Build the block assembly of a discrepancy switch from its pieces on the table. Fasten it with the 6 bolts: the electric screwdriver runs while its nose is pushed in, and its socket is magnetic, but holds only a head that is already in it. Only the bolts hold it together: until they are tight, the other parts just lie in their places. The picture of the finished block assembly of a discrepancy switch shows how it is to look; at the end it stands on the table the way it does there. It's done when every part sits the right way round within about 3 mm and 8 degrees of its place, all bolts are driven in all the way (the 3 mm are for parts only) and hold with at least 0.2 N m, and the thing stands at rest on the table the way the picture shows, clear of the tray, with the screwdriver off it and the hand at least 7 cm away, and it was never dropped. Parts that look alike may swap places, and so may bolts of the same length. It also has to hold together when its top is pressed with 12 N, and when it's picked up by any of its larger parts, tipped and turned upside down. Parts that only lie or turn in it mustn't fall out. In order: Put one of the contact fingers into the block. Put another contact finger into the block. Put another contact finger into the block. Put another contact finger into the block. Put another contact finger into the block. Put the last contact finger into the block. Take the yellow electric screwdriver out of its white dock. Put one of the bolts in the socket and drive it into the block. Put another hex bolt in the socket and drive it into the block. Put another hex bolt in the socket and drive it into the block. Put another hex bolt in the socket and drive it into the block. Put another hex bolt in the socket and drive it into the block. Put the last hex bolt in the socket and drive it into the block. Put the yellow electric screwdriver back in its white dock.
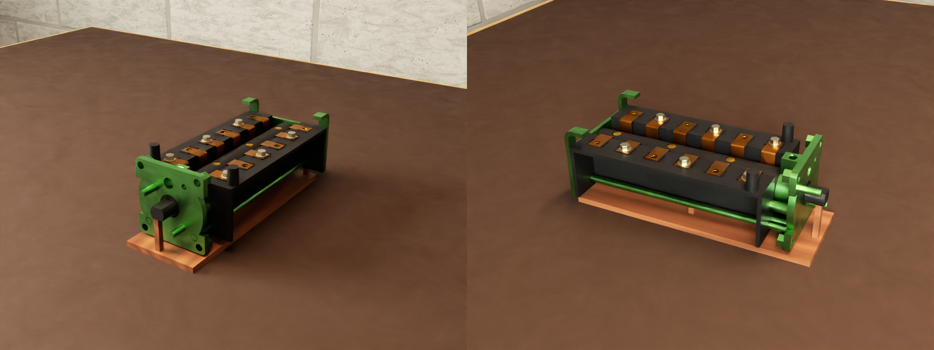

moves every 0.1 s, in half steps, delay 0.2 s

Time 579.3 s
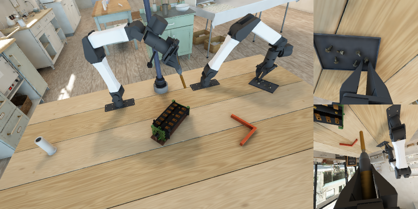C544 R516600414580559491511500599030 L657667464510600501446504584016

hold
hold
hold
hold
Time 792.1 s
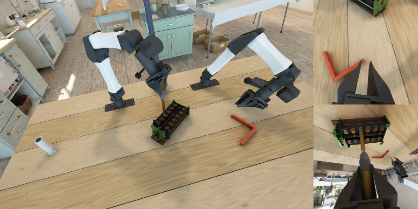C544 R495613383553580472547500588030 L596651393441578481503526597021

L622510549506480478500
L616506556508478479500
L613504564508478479500
L608504573509478481500
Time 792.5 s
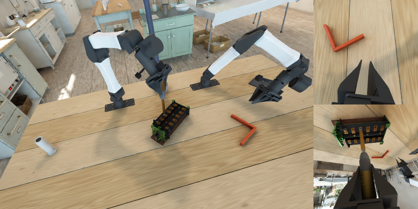C544 R495613383553580472547500588030 L617653401455586477495523597021

L604506579512480482500
L601508587512480482500
L596506591512480482500
L589504599514478483500
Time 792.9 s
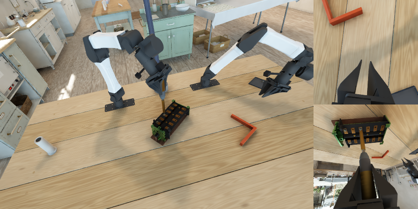C544 R495613383553580472547500588030 L635654413469592477485519597021

L582504602515478485500
L577504611516478487500
L572504615516480487500
L563504619516480487500
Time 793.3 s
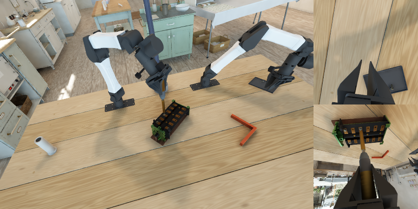C544 R495613383553580472547500588030 L650654430481596481474514596021

L554502618517480488500
L544504616517480488500
L538508608515482489500
L525518583512486493500
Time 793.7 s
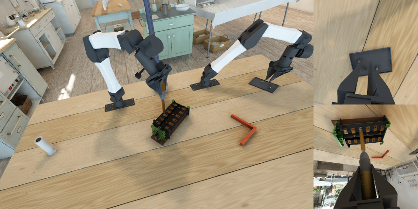C544 R495613383553580472547500588030 L660655450491599489463507593021

L513524555507490497500
L505520533
L502514514
hold
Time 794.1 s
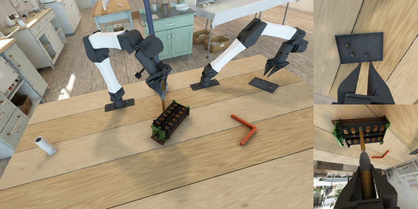C544 R495613383553580472547500588030 L663657460495600493457504590021

hold
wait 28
L498508501
L498512501
L496522502
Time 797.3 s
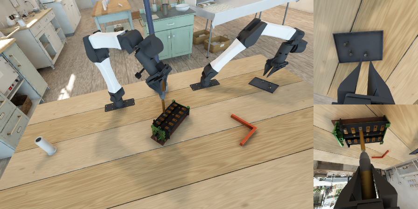C544 R495613383553580472547500588030 L664658461495600493457504590021

L496530502
L496538500
L497540497
L496538500
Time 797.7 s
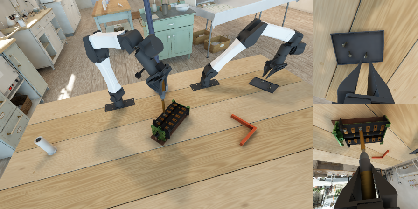C544 R495613383553580472547500588030 L663661461495600493457504590021

L495532498
L495524498499502503500
L497518497
hold
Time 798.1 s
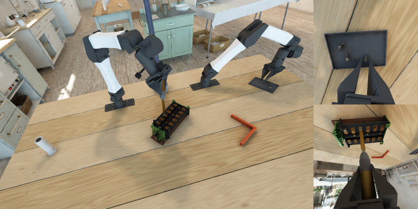C544 R495613383553580472547500588030 L663666461495600493457504590021

L497508499
hold
hold
hold
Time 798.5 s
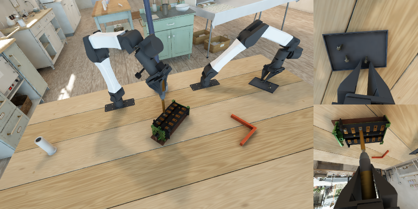C544 R495613383553580472547500588030 L663667461494600493457504590021

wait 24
L499502498500500500500
L499502498500500500497
L498502501500500500508
L498502501500500500497
hold
L498502496501500502497
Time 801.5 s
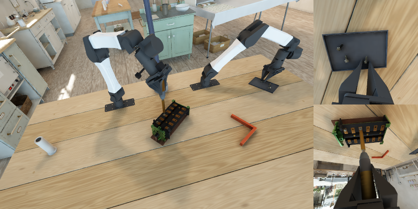C544 R495613383553580472547500588030 L663667461495600493457504590018

hold
L500500500500500500497
hold
hold
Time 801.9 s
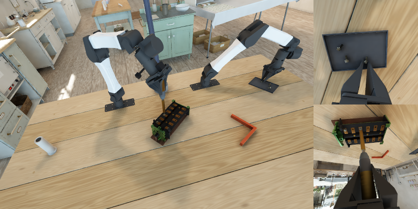C544 R495613383553580472547500588030 L662667461494600493457504590011

hold
L500502500
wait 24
L500500500500500500500
L500496500
L501490497500498500500
L502482499499490498500
L502476499499480498500
L501476497498466496500
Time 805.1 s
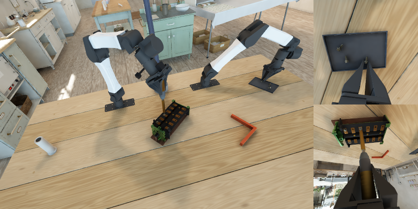C544 R495613383553580472547500588029 L662666461494600493455504589011

L497482499499452498500
L495488498499440498500
L496492500497434499500
L496494500497432499500
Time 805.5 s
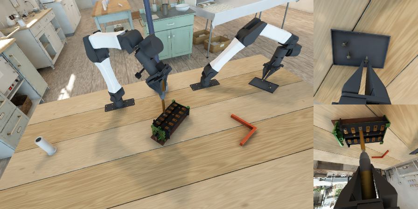C544 R495613383553580472547500588029 L662663460497600491435505576011

L496496502497432499500
L496498502496436500500
L499500503496442500500
L499504503497456499500
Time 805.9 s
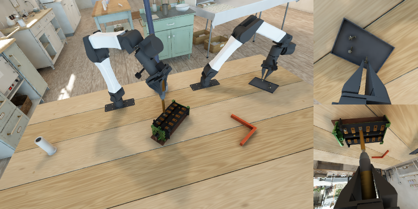C544 R495613383553580472547500588029 L661663460501599489411506545011

L499510503497470499500
L498514501
L498516501
L500512500500498500500
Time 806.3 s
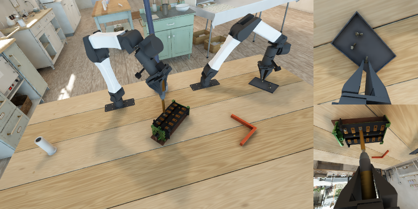C544 R495613383553580472547500588029 L661665461503599488404506526011

hold
L502504504
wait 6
L500504500
L501502497498500501510
hold
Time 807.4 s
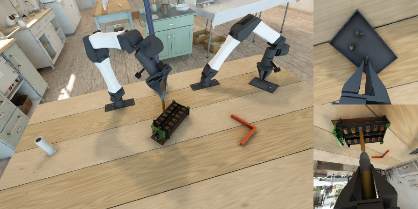C544 R495613383553580472547500588029 L661666460503599488404506526011

hold
L501502502500500500500
hold
hold
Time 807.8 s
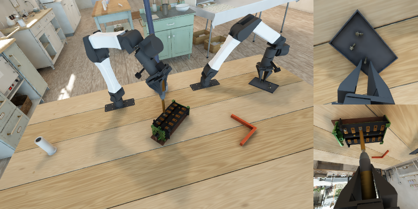C544 R495612383553580472547500588029 L661666460503599488404506526021

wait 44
R513480494 L500500500
R516480497496498491500 L500496500
R523480503495496489500 L502490504
R538476516492490486500 L503476503
R554472533489482481500 L501464502499504498500
R570466557489474474500 L497458499500514496500
R580462574487470471500 L492458497499528494497
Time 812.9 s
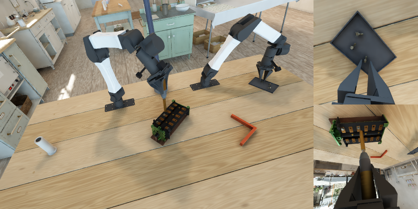C544 R498612386557578474542499591029 L661663461502599488404506526021

R585454590488466468500 L487468495501542493508
R584448598489466465500 L482478493500554491508
R578446604489466465500 L478486490500562491500
R569448603492468466500 L477490493500566489508
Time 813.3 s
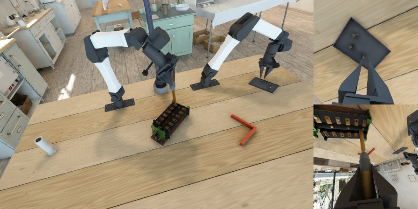C544 R510609401569570483525499597029 L659658460503599487412508546018

R557448591495472469500 L478492494500568491500
R544450570496478471500 L477492497500568491500
R529456546497486477500 L480492498500568491500
R520462526496492482500 L483492501500568489500
